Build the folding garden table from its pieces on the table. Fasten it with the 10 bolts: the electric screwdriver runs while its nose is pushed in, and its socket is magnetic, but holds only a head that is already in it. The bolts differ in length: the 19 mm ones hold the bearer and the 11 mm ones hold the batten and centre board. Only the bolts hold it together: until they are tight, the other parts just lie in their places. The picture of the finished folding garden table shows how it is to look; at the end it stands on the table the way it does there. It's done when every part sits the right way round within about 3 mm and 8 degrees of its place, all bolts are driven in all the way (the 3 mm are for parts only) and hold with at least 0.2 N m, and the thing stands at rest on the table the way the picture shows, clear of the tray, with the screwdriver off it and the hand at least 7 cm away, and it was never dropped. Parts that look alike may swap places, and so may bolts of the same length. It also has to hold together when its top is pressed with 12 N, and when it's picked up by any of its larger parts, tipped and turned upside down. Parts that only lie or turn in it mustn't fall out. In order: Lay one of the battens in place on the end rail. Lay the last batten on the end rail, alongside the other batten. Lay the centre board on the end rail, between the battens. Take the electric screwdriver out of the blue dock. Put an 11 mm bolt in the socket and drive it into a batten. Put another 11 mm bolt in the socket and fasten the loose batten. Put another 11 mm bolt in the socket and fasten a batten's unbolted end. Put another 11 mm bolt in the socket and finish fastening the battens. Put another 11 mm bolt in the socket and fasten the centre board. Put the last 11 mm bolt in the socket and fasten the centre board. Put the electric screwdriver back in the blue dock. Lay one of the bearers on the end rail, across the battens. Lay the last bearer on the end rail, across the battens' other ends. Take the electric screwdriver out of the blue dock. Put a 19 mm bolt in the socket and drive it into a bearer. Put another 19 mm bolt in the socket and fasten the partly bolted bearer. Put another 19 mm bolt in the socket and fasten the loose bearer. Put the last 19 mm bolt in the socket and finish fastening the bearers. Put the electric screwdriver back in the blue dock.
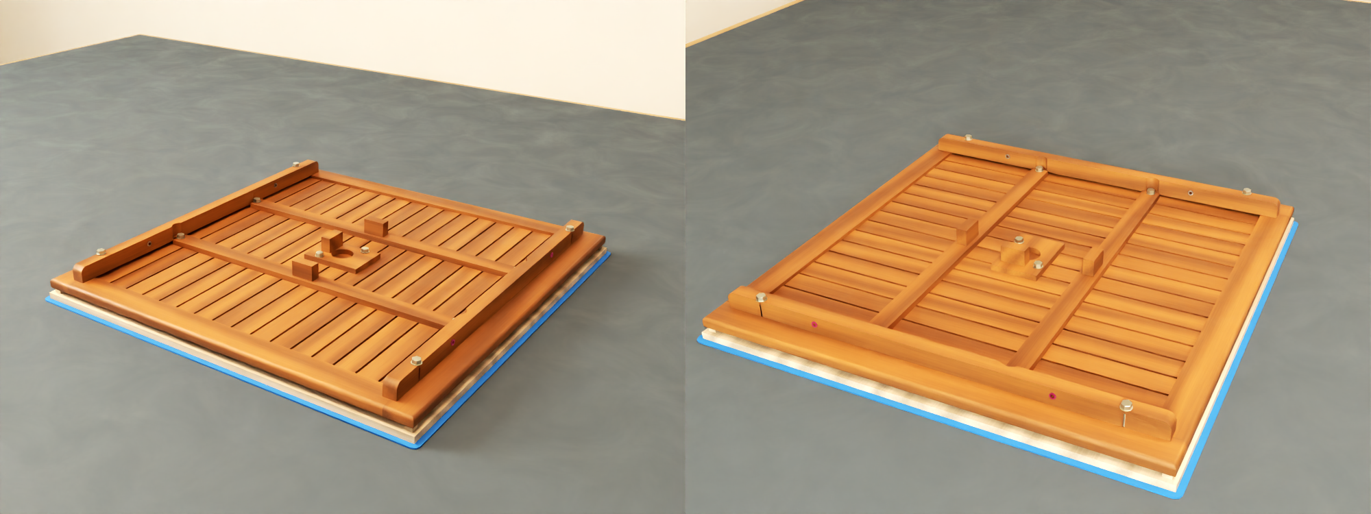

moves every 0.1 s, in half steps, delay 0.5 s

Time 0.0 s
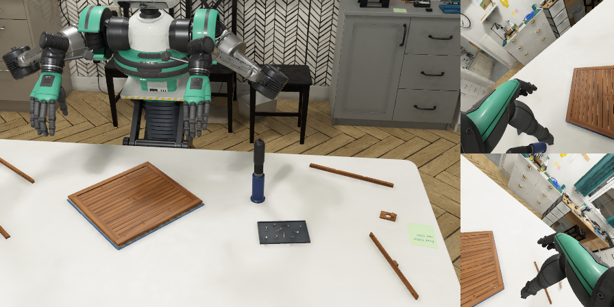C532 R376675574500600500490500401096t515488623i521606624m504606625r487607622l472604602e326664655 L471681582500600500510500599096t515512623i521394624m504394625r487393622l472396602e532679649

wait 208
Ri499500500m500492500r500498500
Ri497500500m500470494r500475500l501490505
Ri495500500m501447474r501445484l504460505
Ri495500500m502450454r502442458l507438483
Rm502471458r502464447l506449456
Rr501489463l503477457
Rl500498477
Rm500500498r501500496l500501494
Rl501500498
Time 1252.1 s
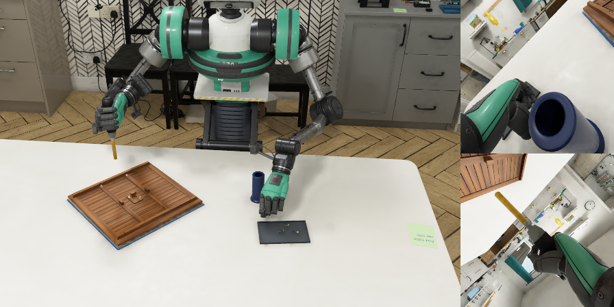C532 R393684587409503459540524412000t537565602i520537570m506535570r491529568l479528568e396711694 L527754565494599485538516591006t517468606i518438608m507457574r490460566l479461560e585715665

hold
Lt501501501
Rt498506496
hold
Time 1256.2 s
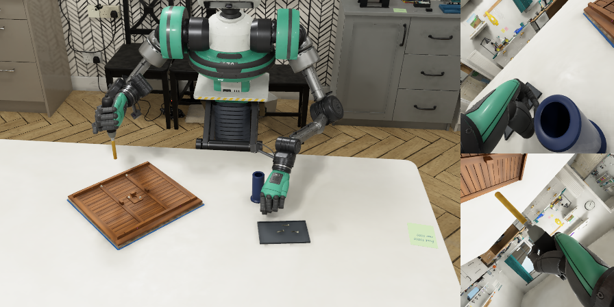C532 R393684587409503459540524412000t536565602i520537570m505535570r491529568l479528568e396711694 L527751565494599485538516591000t518462606i519450608m507455564r490458558l478459552e586715665

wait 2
Rt498506496
hold
Ri501507484
hold
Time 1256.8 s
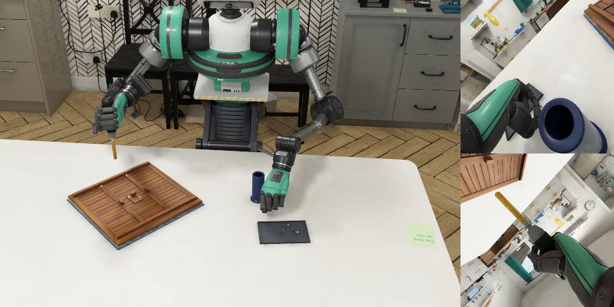C532 R393684587409503459540524412000t536565602i520537570m505535570r491529568l479528568e396711694 L527750565494599485539516591000t518462606i519450608m507455563r490457557l478458552e586715664

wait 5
Rl499513477
Lt500496498
hold
hold
hold
hold
Rt497506497l498512477
R503498499 Li501503498
R515498495498504496500r499512479 L499494502
R533498490495506492500 L499486502
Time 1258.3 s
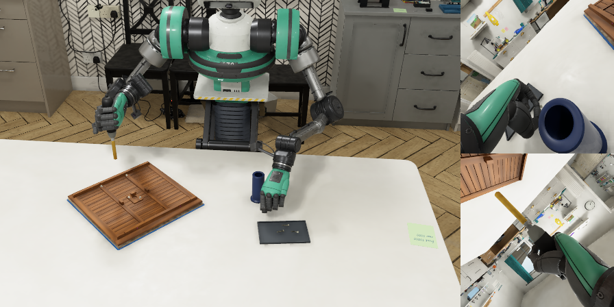C532 R393684587409503459540524412000t537565602i520537570m505535570r491529568l479528568e396711694 L527750565494599485539516591000t518462606i519449608m507456563r490457557l478458552e586715664

R562498481494510487500 L499476502501500503500t500497498
R587498473492514483500i501507483 L501466503504500505500m500500501
R602494468488518478500 L499454502505500508500r500500501
R605492470484518477500 L498444503508500510500l501501501
R605488470479516477500l498512478 L496440507510500511500
R607488471476516478500 L493436510510500514500
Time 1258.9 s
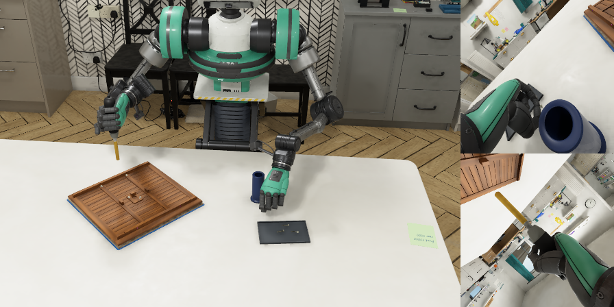C532 R396684586408504461539522410000t536565602i520537570m505535570r491529568l479528568e399712691 L526749565494599485539516591000t517462605i520449608m507456563r490457557l478458552e586715664

R601486473475514476500e571488441 L492440512510502514500
R596486474472510477500e539472444 L491442513510504514500m500500501
R586488477469506478500r498512479e517466449 L490448515510504514500
R580490480468504477500e514468457 L490454515510504514500
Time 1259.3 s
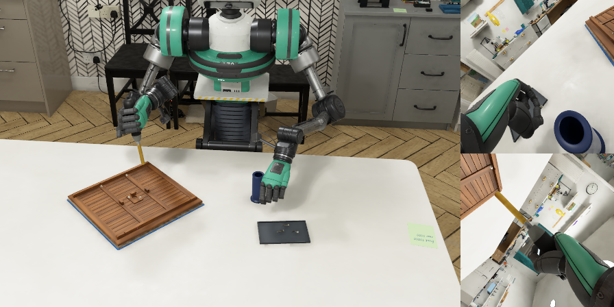C532 R414683580405514471530510405000t536565602i520537569m505535570r492529568l479528568e415717676 L526741565489599488538515591000t517462605i520449608m507456564r490457557l478458552e587713663

R572496485468502477500 L493464515510504511500
R570498488468500477500 L494472513506504509500
R564506494469496478500 L496482509506502506500
R557512496468492479500 L497490508
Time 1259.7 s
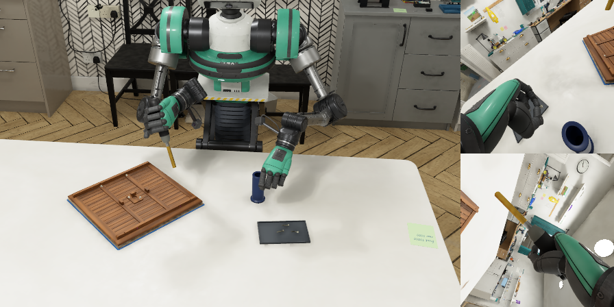C532 R435682575406524477521488403000t536565602i520537569m505535570r492529568l479528568e429714664 L524729568480598495537513592000t517462605i520449608m507456564r490457558l479459552e587711660

R549520501469490478500t498506496e510512514
R546526503470488476500
R540536509473486475500 Lt501496499
R535548513477482476500
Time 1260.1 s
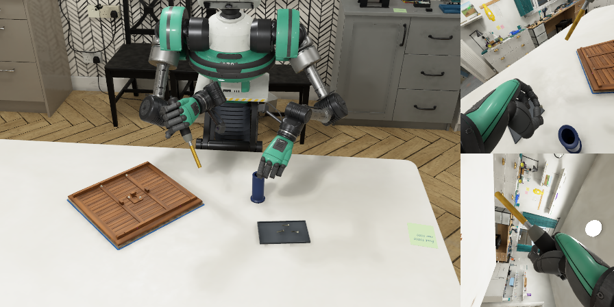C532 R448681571409531473516467407000t536565602i520537569m505535570r491529568l479528568e435711658 L522721570473596501539510592000t517462605i520449608m507456565r490457558l479459552e588710658

R527556517481480474500
R521562519482478472500 Li500504498m500500499
R517568521485476471500
R516574523491476470500 Lr500500499
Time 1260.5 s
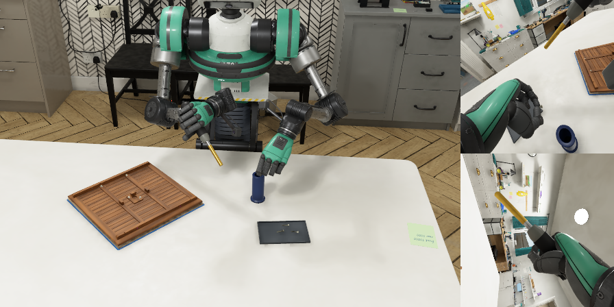C532 R461685570417538459514443419000t537565602i520537569m505535570r491529568l479528568e438713660 L522720572471596503539509592000t517462605i520449608m507456565r490457558l479459552e588709658

R511580524495476471500i502507484 Lt501496498l500500499
R507582526498476470500
R506578520500478471500m500509483 Ll500499499
R512564515500480474500i501507484
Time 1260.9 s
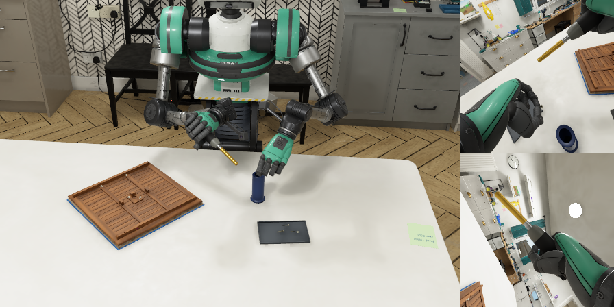C532 R467696572431544443512429431000t537565602i520537569m505535570r491529568l479528568e435719669 L522720572471596503539509592000t517461606i520449608m507456565r490457558l479459552e588709658

R523544505501488484500
R533524497501494491500t497506497
R532508492 Lm500500499
R524502492
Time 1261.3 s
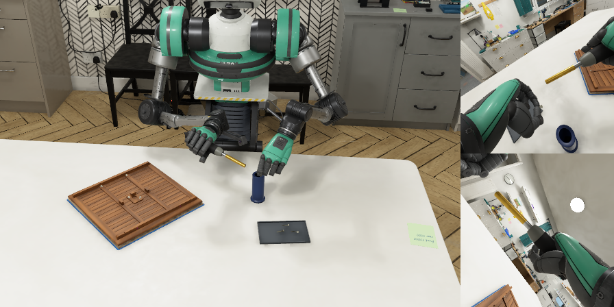C532 R471713576451552430509423436000t537565601i520537569m505535570r491529568l479528568e427723680 L522720572471596503539509592000t517461606i519449608m507456564r490458557l479459552e588709658

R512498496
hold
hold
hold
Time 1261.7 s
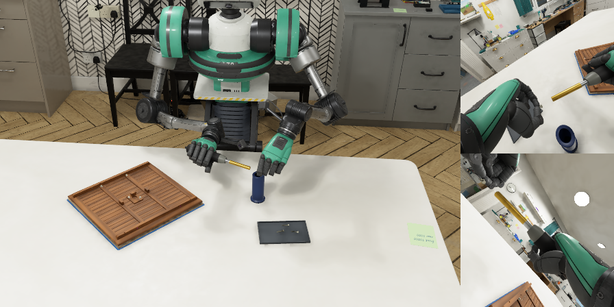C532 R474723578465557426506422437000t537565602i520537569m506535570r491529568l479528568e426725685 L522720572471596503539509592000t517461606i519449608m507456564r490458557l478458551e588709658

Rl499513477
hold
hold
Ri500507484
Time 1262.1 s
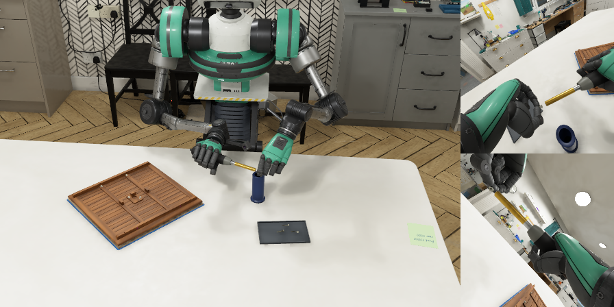C532 R479724576466558426505422437000t537565602i520537569m506535570r491529568l479528568e429725683 L522720572471596503539509592000t517461606i519449608m507456563r490458557l478458551e588709658

hold
Rr498512479
Rl498512477
hold
hold
hold
Ri501507484
hold
hold
hold
hold
hold
Rl498512478
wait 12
Ri502507484
hold
hold
R500498500503500499500
R501500503504500498500i501507484
R502502504508500495500
R505506508515502491500
R505508508522504488500l499513477
R505512510526504486500t498507496
R504512512526504486500
R505510515526504486500e505498489
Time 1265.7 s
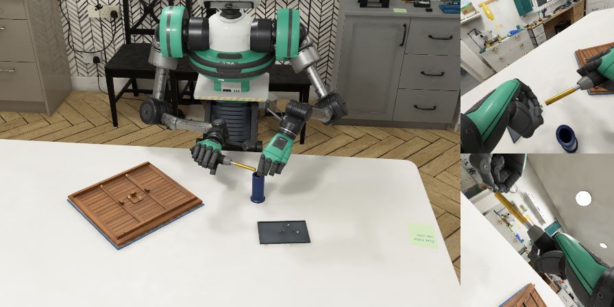C532 R479724576466558426505423436000t537565602i520537569m506535570r491529568l479528568e429725683 L522720572471596503539509592000t517461606i519449608m507456563r490458557l478458551e588709658

R506510513527504484500e494492477
R504510512527504484500e489488469
R504508512526504486500e494488472 L500498500
R506504513526504486500
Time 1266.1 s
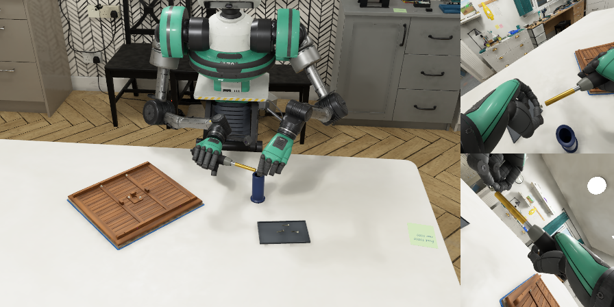C532 R479727578469571437498433426000t537565602i520537569m506535570r491529568l479528568e432726684 L522720572471596503539509592000t517461606i519449608m507456563r490458557l478458551e588709658

R507502512523504486500e503492481
R503500509518502490500i500507484l498512478e496490481
R501500506512502493500e490490482
hold
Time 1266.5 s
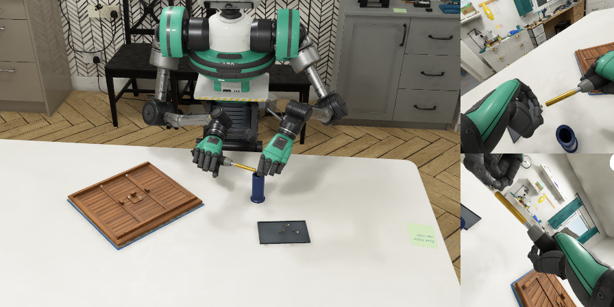C532 R481730581476584451489448415000t537565602i520537569m506535570r491529568l479528568e432725681 L522720572471596503539509592000t517461606i519449608m507456563r490458557l478458551e588709658

R499498502503500499500
hold
hold
Ri501507484
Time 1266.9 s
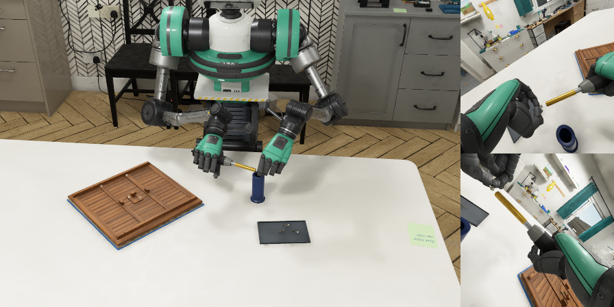C532 R482731584482591464485461409000t537565602i520537569m506535570r491529568l479528568e431723677 L522720572471596503539509592000t517461606i519449608m507456563r490458557l478458551e588709658

Rt497507495
hold
hold
Rl498512478
Rr499512479
Rt497506497
Rm499509483
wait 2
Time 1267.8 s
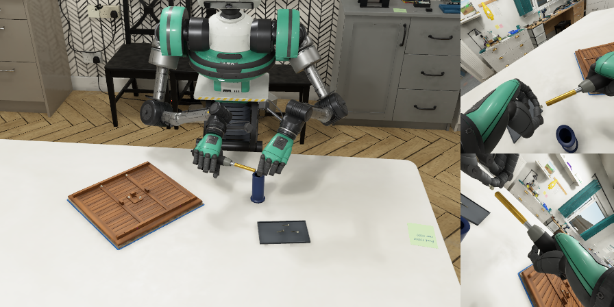C532 R482732584482592466484463409000t536565602i520537570m505535570r491529568l479528568e431722675 L522720572471596503539509592000t517461606i519449608m507456563r490458557l478458551e588709658

hold
hold
Rr498512479
hold
hold
hold
hold
hold
Rm500509483 Lt501496497
Lt500496497
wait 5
Rt498506497
hold
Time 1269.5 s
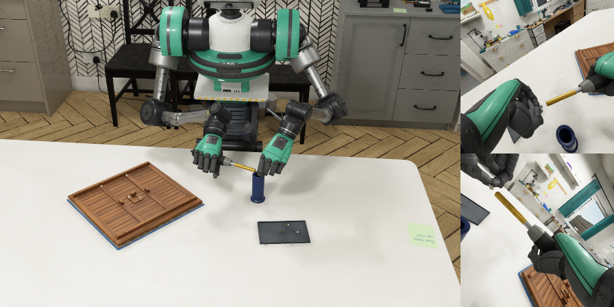C532 R482732584482592466484463409000t536565602i520537570m505535570r491529568l479528568e431722675 L522720572471596503539509592000t517461605i519449608m507456563r490458557l478458551e588709658

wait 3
Ri502507484
R503496499496500502500
R503494495490500505500l499513477
R505492492486500507500
R505494489486498507500i501507484
R505494492490498505500
R505496496494500501500t497507496r499512479
R506496499
Ri501507484m500509483
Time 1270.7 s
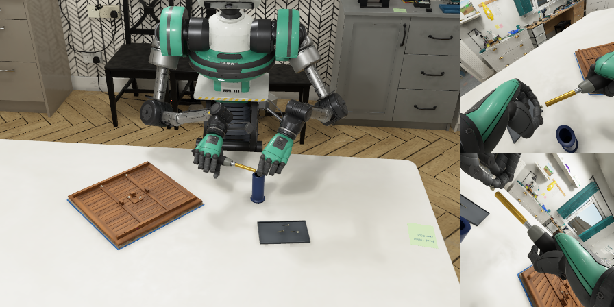C532 R482731584480591463485460410000t537565602i520537569m505535570r491529568l479528568e431722675 L522720572471596503539509592000t517461605i519449608m507456563r490458557l478458551e588709658

R503498499 Lt501496498
R503498499l498512478
R503500502504500498500t497507495i500507484
R504500505512500493500
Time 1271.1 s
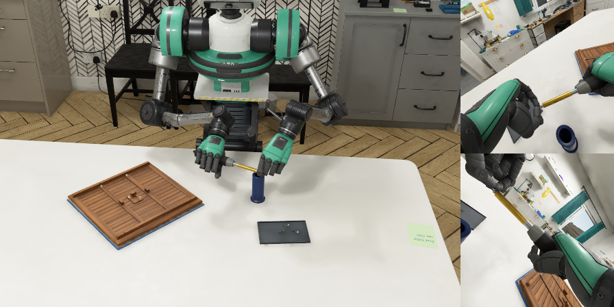C532 R483730581477587456487452413000t537565602i520537569m505535570r491529568l479528568e431722675 L522720572471596503539509592000t517461605i519449608m507456563r490458557l478458551e588709658

R505502508520500491500
R505502508521500490500r498512479e506494487
R505502510522502488500e497488479
R503500509521502490500
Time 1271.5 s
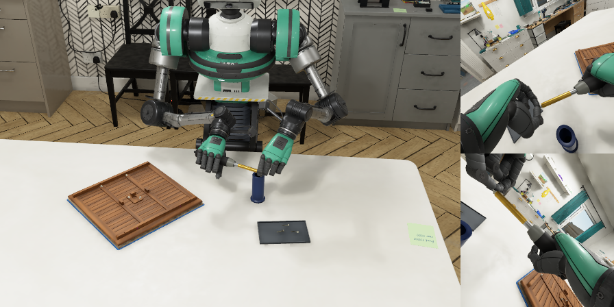C532 R483730581477587456487452413000t537565602i520537569m506535570r491529568l479528568e431722675 L522720572471596503539509592000t517461605i519449608m507456563r490458557l478458551e588709658

R502500508519502493500e501492484
R502498504t498506497i501507484
R501498503504500498500l498512478
hold
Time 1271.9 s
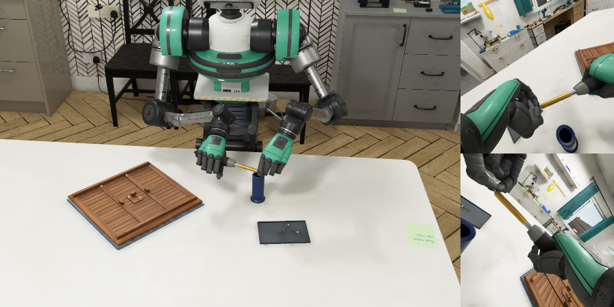C532 R484731582481591463485461409000t536566601i520537569m506535570r491529568l479528568e433722674 L522720572471596503539509592000t517461605i519449608m507456563r490458557l478458551e588709658

hold
R500496500
hold
hold
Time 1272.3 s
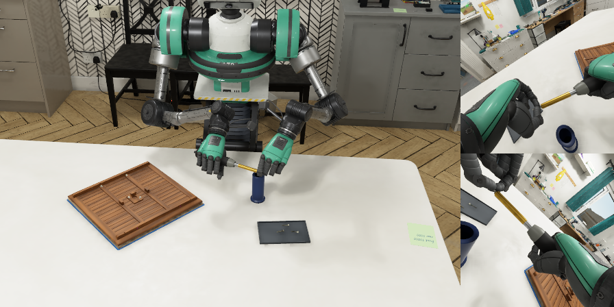C532 R485732585487596476482474405000t536566601i520537569m506535570r491529568l479528568e432720671 L522720572471596503539509592000t517461605i519449608m507456563r490458557l478458551e588709658

hold
hold
hold
hold
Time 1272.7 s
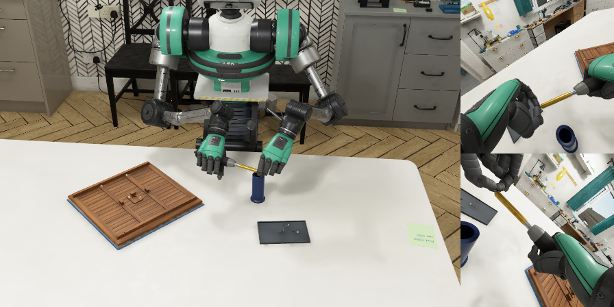C532 R485732585487596476482474405000t537565602i520537569m506535570r491529568l479528568e432720671 L522720572471596503539509592000t517461605i519449608m507456563r490458557l478458551e588709658

Rt497506496
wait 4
R500496500496500502500
R500496496487500506500
R499494494480500509500
R497494493479500510500
R498494496486500507500
R499496497
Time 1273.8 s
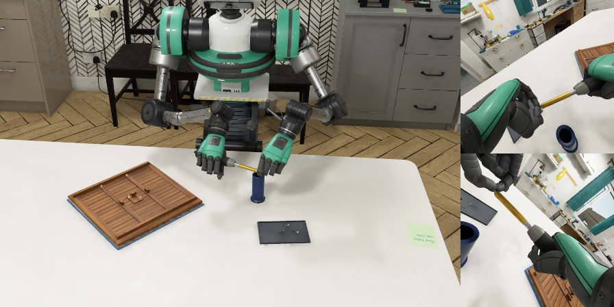C532 R485732585487596476482474405000t536565601i520537569m506535570r491529568l479528568e432720671 L522720572471596503539509592000t517461605i519449608m507456563r490458557l478458551e588709658

R500498500497500501500
hold
hold
hold
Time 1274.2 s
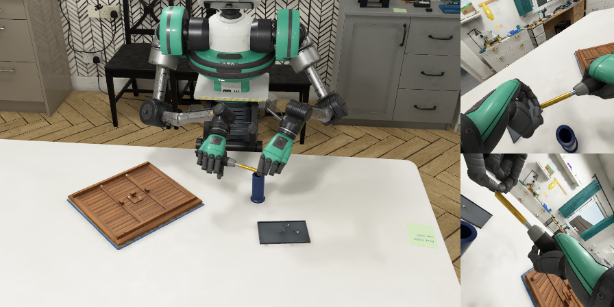C532 R485731583482592465484463409000t536565601i520537569m506535570r491529568l479528568e431720672 L522720572471596503539509592000t517461605i519449608m507456563r490458557l478458551e588709658

hold
hold
Ri502507484
hold
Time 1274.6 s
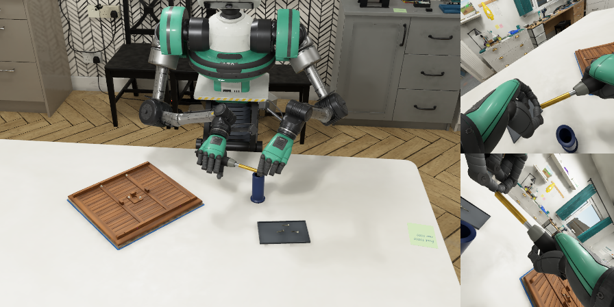C532 R484731582480590462485459410000t536565601i520537569m506535570r491529568l479528568e431720672 L522720572471596503539509592000t517461605i519449608m507456563r490458557l478458551e588709658

hold
Ri501507484l499513477
hold
Rt498506497
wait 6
Rl498512478
Ri500507484
Rt497507496
hold
hold
Lt500497499
hold
hold
Ri501507484 Lt500496498i501505497
hold
hold
hold
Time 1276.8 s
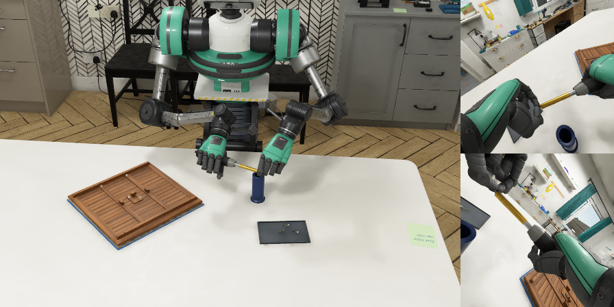C532 R484731582480590462485459410000t537565602i520537569m506535570r491529568l479528568e431720672 L522720572471596503539509592000t517461606i519449608m507456563r490458557l478458551e588709658

hold
hold
Rl498512478
hold
hold
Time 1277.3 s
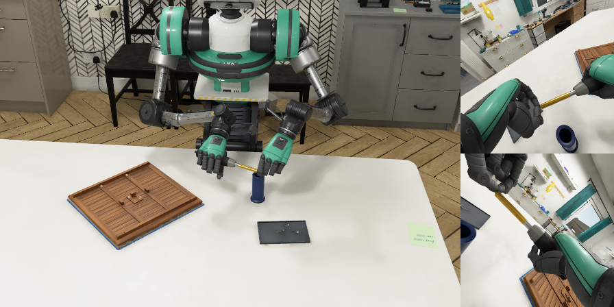C532 R484731582480590462485459410000t537565602i520537569m506535570r491529568l479528568e431720672 L522720572471596503539509592000t517461606i519449608m507456563r490458557l478458551e588709658

hold
hold
hold
hold
Rm499508483
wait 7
Li501504497
Lt500498500i500502499
Lt500501500i500499500
Rm500509483
Lt500502500i500498500
Lt500504500i499495500m500500502r500501501l500501501
Lt500508501i499490500m500501506r500502503l500500503
Rt498508495 Lt500505501r500502507l500501504
Lt500501500m499501507
Lm499500505l501503504
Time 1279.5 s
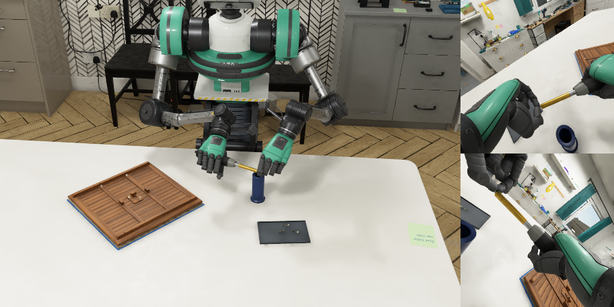C532 R484731582480590462485459410000t537565602i520537569m505535570r491529568l479528568e431720672 L522720572471596503539509592000t517462606i519449608m507456563r490458557l478458551e588709658

Lr500500502l501502503
Ri502507484l499513477 Lm500499502r500500502l501501503
Li500501499
R498496503 L502498501m500500501l500500501
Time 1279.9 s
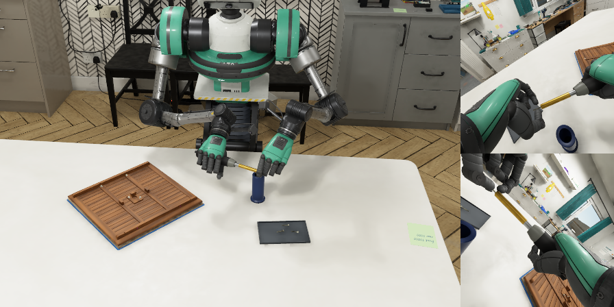C532 R484731582480590462485459410000t537565602i520537569m505535570r491529568l479528568e431720672 L522720572471596503539509592004t517468606i518441608m507456567r490459559l478459553e588709658

R492496505i501507484 L503498499l500500501
R485496509r499512480 L508500495
R475498513t497507496 L513502492i500501500
R468492517 L526504479t500499500
R462484518 L539508461499498497500t501496499i501504499m500500498r500500498l500499498
